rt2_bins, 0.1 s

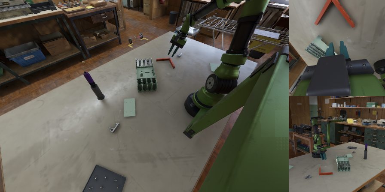R 370 -177 129, 21 19 -96, -92 -31 -26, 22. Camera 31 449 536, 41 -41 -81, -71 -71 0

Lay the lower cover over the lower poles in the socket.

0 114 118 127 133 129 116 196
